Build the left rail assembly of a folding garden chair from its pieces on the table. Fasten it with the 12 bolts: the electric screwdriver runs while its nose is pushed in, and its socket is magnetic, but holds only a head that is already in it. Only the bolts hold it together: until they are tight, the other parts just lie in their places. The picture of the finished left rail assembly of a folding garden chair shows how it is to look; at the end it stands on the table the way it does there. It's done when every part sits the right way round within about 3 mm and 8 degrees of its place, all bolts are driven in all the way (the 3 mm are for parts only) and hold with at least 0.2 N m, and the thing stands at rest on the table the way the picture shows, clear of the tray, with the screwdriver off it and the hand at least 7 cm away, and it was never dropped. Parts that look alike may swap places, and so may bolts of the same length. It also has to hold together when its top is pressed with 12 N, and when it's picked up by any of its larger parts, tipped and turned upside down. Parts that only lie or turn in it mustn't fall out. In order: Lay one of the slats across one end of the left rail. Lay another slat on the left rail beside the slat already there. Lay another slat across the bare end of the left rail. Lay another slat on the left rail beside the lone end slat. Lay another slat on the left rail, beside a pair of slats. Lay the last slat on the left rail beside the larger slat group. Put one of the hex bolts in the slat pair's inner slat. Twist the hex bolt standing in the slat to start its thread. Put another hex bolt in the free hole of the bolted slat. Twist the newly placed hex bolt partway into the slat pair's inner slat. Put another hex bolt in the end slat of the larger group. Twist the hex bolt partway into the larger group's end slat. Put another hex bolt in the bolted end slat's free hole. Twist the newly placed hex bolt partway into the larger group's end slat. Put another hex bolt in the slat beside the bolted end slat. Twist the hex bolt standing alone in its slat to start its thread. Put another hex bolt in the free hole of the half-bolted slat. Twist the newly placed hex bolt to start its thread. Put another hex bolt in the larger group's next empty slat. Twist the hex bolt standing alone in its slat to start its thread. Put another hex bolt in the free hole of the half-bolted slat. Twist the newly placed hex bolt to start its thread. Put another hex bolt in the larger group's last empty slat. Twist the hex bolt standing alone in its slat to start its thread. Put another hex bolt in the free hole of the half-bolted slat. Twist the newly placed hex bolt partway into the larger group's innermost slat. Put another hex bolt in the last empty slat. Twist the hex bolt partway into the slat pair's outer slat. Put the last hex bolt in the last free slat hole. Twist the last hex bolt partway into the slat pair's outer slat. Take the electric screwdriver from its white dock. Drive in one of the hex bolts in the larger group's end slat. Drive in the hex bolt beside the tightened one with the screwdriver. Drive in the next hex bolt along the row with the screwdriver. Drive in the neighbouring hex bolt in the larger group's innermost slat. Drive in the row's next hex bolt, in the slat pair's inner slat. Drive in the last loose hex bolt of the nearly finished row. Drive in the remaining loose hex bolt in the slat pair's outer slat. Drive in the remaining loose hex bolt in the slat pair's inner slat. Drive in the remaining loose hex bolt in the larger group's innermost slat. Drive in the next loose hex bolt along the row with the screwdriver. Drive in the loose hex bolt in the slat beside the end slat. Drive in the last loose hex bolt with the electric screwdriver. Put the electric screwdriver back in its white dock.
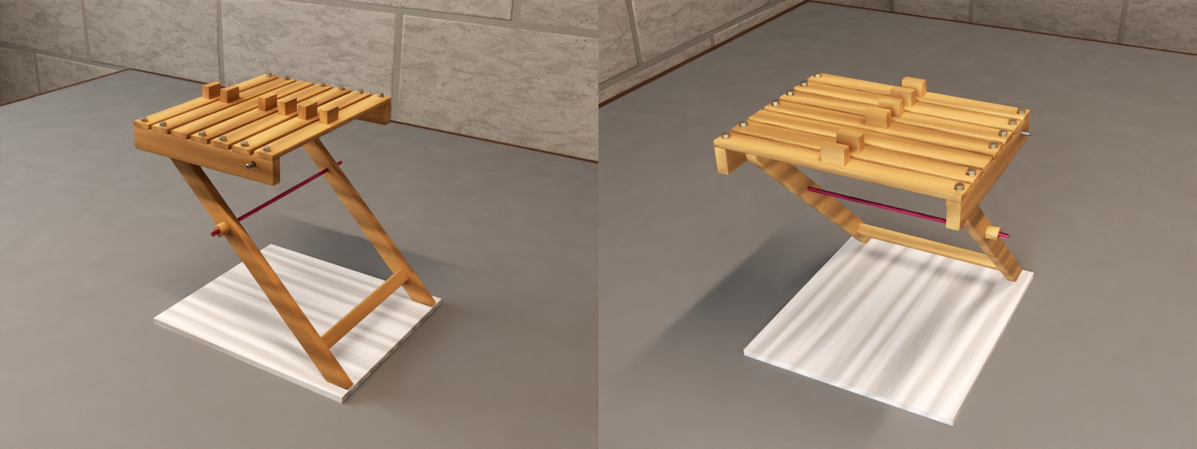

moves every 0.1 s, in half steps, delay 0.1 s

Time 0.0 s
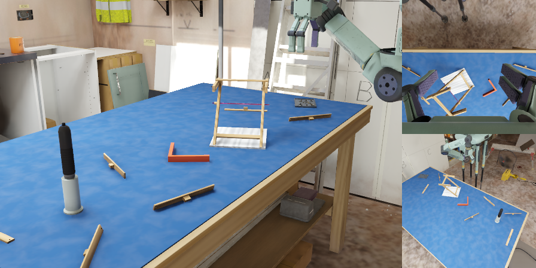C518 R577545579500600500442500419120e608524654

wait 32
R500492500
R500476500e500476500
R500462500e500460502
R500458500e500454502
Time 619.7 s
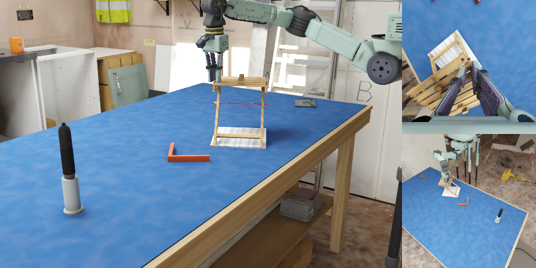C518 R513576641502600503419500559012e592533675

R496500500500428500500
R498500502500430500500
R498500500500428500500
R496500500500428500500
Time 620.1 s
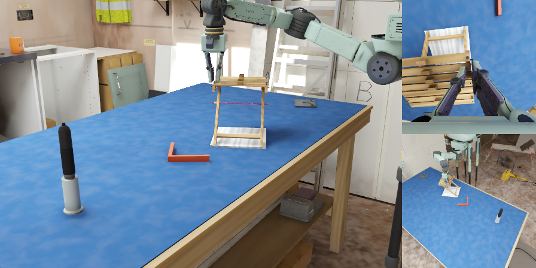C518 R512576641500600503401500511012e592535676

R496500500500440500500
R498500500500462500500
R500500500500480500488
hold
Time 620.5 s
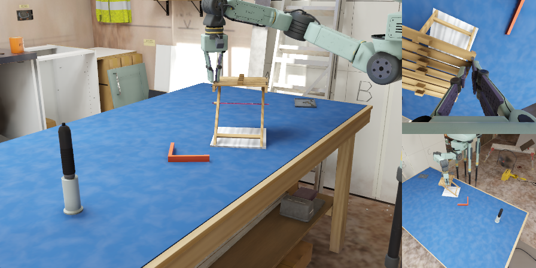C518 R511576641499600503403500476012e591536676

hold
hold
R500502500
R500504500
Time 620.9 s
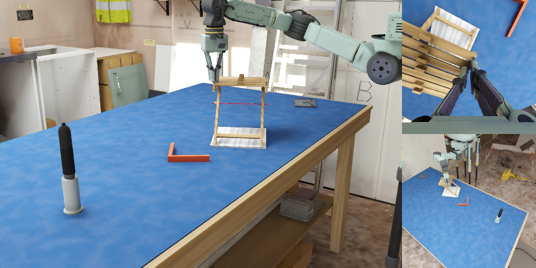C518 R512576641499600503404500472005e591536676

hold
R500506500
hold
R500504500
R500504500500520500500
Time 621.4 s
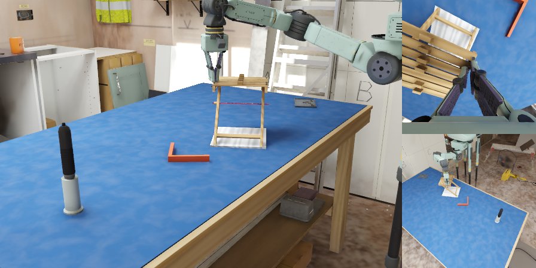C518 R512576641499600503404500472005e591536677

R502504500500554500500
R504504500500578500500
R504506500500588500500
R504504498500590500500
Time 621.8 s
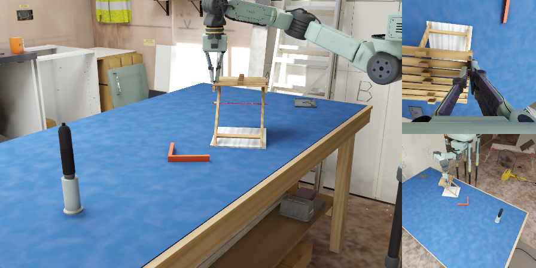C518 R512576641500600503402499521005e592534676

R504504498500590500500
R504506498500592498500
R502506498500590498500
R502506496500590500500
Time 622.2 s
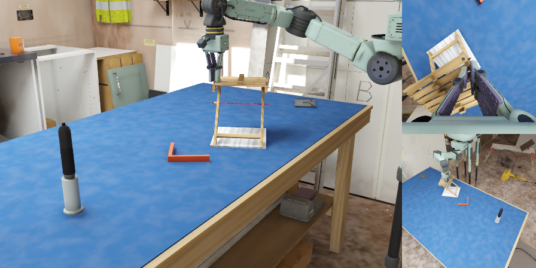C518 R513576640503600502434500575005e592532675

R502504496500590500500
R500504496500590500500
R500506496500590498500
R500506496500592500500
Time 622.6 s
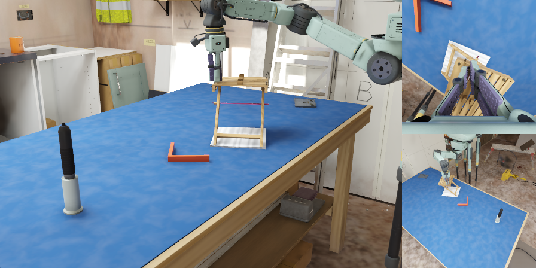C518 R513576640504600501485500599005e593530675

R498506496500590500500
R498502496500570500500
R498500498500536498500
R500498500
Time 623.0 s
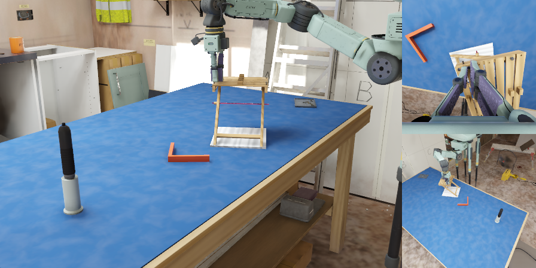C518 R513576639504600499539500592005e594527674

R500498500
hold
hold
hold
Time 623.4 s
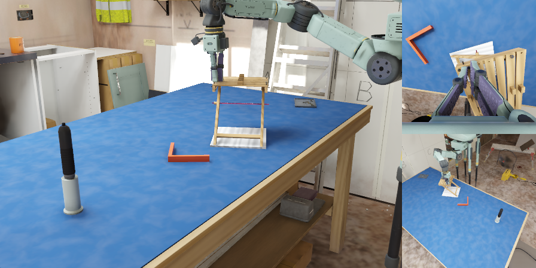C518 R513576639504600499541499591005e594527673

hold
hold
hold
hold
R500500500
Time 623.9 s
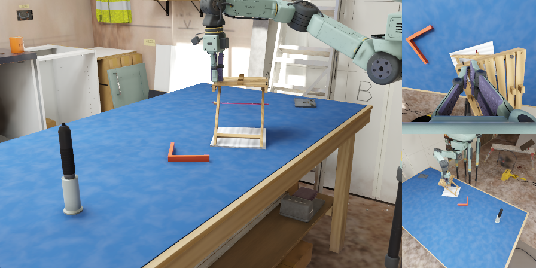C518 R513576639504600499541499591005e594527673

R502500500
hold
R500502502500500500514
R500502502500500500506
hold
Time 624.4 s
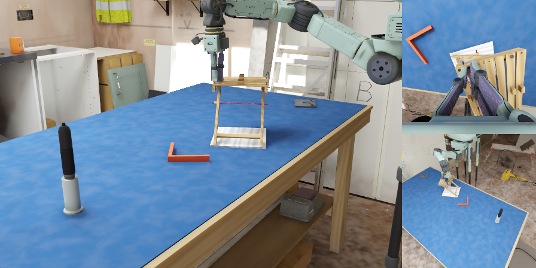C518 R513576639504600499541500591008e594527674

hold
hold
hold
hold
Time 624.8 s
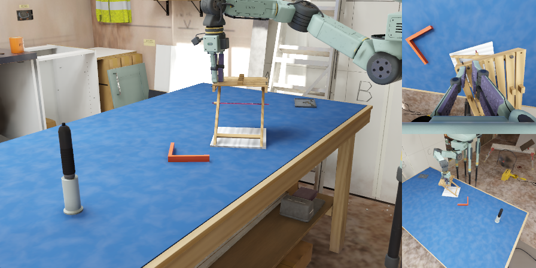C518 R513576639504600499541500591012e594527674

hold
hold
hold
hold
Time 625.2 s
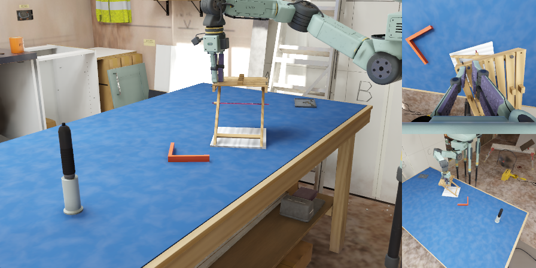C518 R513576639504600499541500591012e594527674

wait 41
R500498498
R500494498
R500490500
R502484504500498500500
R510478512500492500503
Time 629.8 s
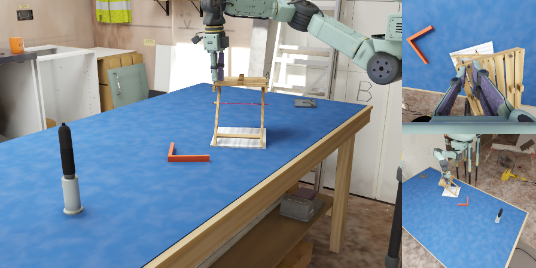C518 R514574639504600499540499592012e594526673

R522478526500486500500e518506524
R538482544500478500500
R556488564500468500496
R568490572500462500500
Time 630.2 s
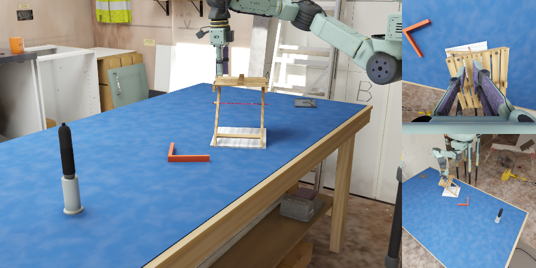C518 R519571646504600499528500596015e598527678

R572496572500460500500
R572504574500458500500
R570506578500456500500e574522556
R568506580500456498500
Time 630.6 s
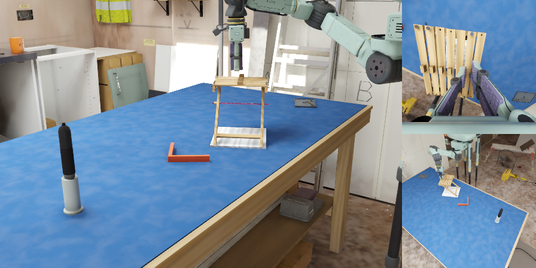C518 R537570664502600501494499600012e618528694

R566506578498458498500e574516542
R568508580500458498500
R568514580500460500500
R566526578500460500500
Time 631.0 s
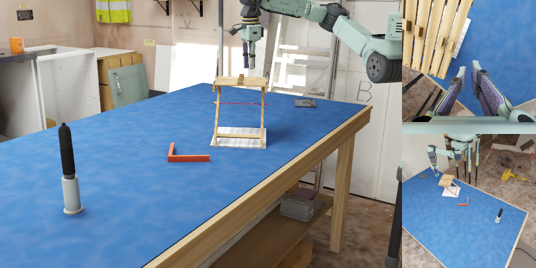C518 R549571678502600501468500595012e630531700

R564536576500460500500
R564544574500460498500
R564546572500462498500e578524514
R564544570500462500500
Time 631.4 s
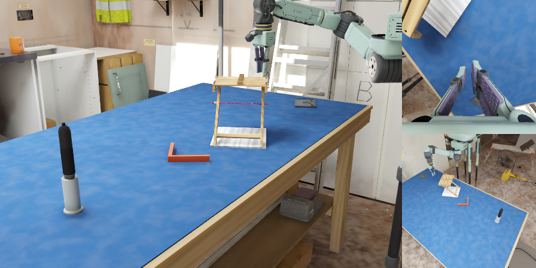C518 R563580694501600501442500581012e647539707

R562540568500462500500e576506502
R562538570500462500500e572502500
R564536572500460500500
R566538572500460500500
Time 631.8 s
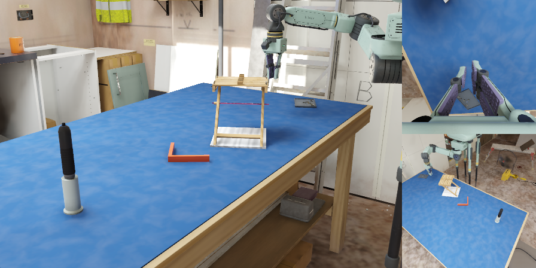C518 R576588709501600501422500562012e663542707

R566544572500462500500
R566548572500460498500
R562544568500462500500
R562544570500460500500
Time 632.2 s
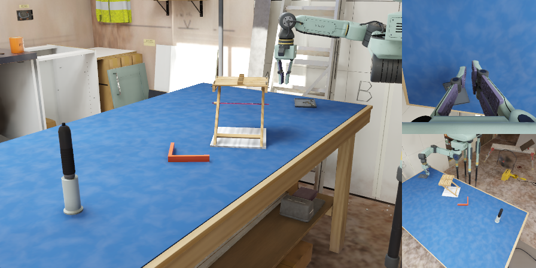C518 R592598725500600500406500534012e679552707

R562540570500460500500
R562540572500460500500
R562538572500462500500
R564540574502462498500
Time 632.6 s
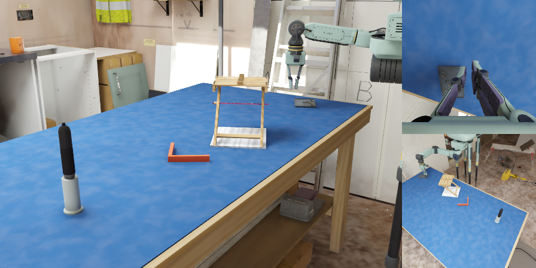C518 R604606739499600499400500509012e686557706

R564540572502462500500
R562540570500460500500
R566538574500460500500
R562534570502462500500
